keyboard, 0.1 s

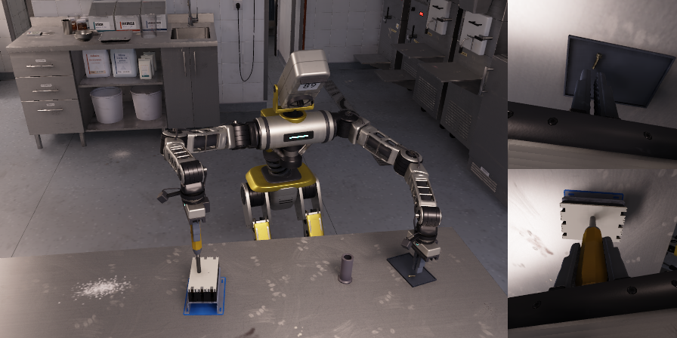R -173 856 1134, 0 100 0, -30 0 95, 28. L 543 1063 1221, -1 100 0, -32 0 95, 7. Base. Camera 1864, 0 49 87, 100 0 0

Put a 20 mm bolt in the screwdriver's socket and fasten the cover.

R> x28 L> z2
